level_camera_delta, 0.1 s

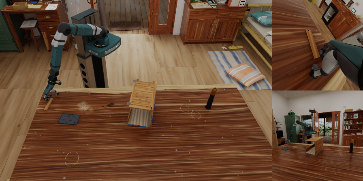R -694 1281 1249, 18 98 0, -81 15 -57, 28, tips 16 17 107, 16 77 108, 6 43 74. Base. Camera 1282, 1 69 73, 100 -1 0

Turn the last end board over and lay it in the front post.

R530501498500496500501t499500500i500500500m500500500 B500500500
